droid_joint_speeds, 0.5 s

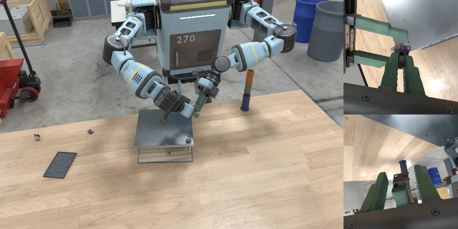R joints 104 30 -111 70 -36 73 78, 491 -118 207, -40 58 -71, -82 -57 0, 42. L joints 98 18 -101 104 -134 44 -39, 482 -92 220, 42 -58 -70, -41 56 -72, 10. Torso joints 488. Base. Camera 1379 -349 927, -77 12 -62, 19 98 -4

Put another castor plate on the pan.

[0.03, 0.01, 0.02, -0.06, 0.01, 0.09, -0.01, 0.62, 0.00, 0.05, 0.05, 0.09, 0.05, 0.09, 0.12, 1.00, 0.000, 0.000, 0.000, 0.000]
